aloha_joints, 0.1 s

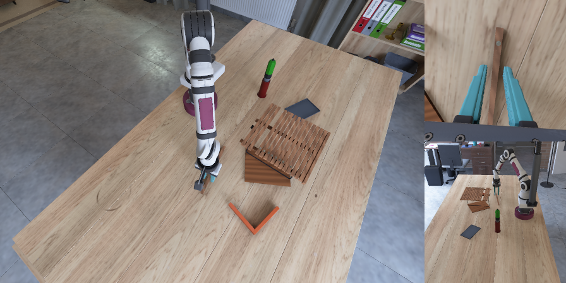R joints 49 42 105 -10 39 -159, 265 -301 32, -1 0 -100, -98 -18 0, 24. Camera 410 -489 725, -28 41 -87, 82 57 0
[0.849, 0.733, 1.828, -0.178, 0.678, -2.774, 0.31]

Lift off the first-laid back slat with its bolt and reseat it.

[0.849, 0.757, 1.829, -0.170, 0.645, -2.763, 0.31]
